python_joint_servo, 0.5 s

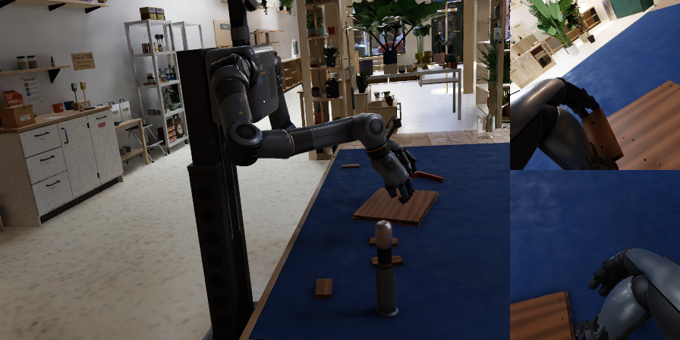R joints 17 54 -36 113 44 -71 109, 543 -202 138, 0 64 -77, 55 -64 -53, 46, tips 17 15 124, 26 78 125, 6 78 124, -13 40 67. L joints 1 13 -30 108 5 -53 20, 541 59 108, 14 -21 -97, -94 28 -20, 72, tips 17 -5 124, 28 -95 126, 6 -92 124, -14 -43 56. Torso joints 728. Base. Camera 549 -1536 576, -30 92 -25, 95 28 -11
right.servo_j([0.291, 0.947, -0.623, 1.981, 0.771, -1.242, 1.906])
right.gripper.move(0.046)
right.move_thumb(0.017, 0.015, 0.124)
right.move_index(0.026, 0.078, 0.125)
right.move_middle(0.006, 0.078, 0.124)
right.move_ring(-0.013, 0.040, 0.067)
left.servo_j([0.014, 0.227, -0.524, 1.878, 0.090, -0.919, 0.357])
left.gripper.move(0.072)
left.move_thumb(0.017, -0.005, 0.124)
left.move_index(0.028, -0.095, 0.126)
left.move_middle(0.006, -0.092, 0.124)
left.move_ring(-0.014, -0.043, 0.056)
torso.move(0.728)
base.move(0.000, 0.000, 0.000)

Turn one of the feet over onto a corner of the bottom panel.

right.servo_j([0.278, 1.011, -0.705, 1.913, 0.564, -1.401, 2.015])
right.move_index(0.026, 0.077, 0.125)
left.servo_j([0.150, 0.210, -0.677, 1.688, -0.060, -1.063, 0.532])
left.gripper.move(0.057)
left.move_thumb(0.017, -0.013, 0.124)
left.move_middle(0.006, -0.084, 0.124)
left.move_ring(-0.013, -0.042, 0.056)
